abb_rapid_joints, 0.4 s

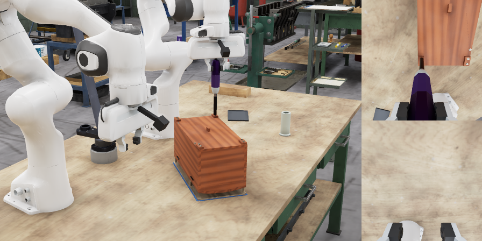R joints 11 -27 -25 149 -13 57 -1, 440 -459 299, 0 0 -100, -4 -100 0, 43. L joints 33 -35 -2 149 0 63 -195, 379 171 357, 3 -4 -100, -72 -69 1, 27. Camera 1131 -1455 757, -46 83 -32, 88 48 -1
T_ROB_R: MoveAbsJ [11.3,-27.3,-25.1,148.9,-13.4,57.1,-1.4], vmax, fine, tool0;
T_ROB_R: g_MoveTo 42.5;
T_ROB_L: MoveAbsJ [32.9,-34.8,-2.5,148.9,-0.4,63.0,-195.4], vmax, fine, tool0;
T_ROB_L: g_MoveTo 27.4;

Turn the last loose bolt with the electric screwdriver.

T_ROB_L: MoveAbsJ [32.8,-35.0,-2.2,149.4,-0.7,62.6,-195.2], vmax, fine, tool0;
T_ROB_L: g_MoveTo 17.7;
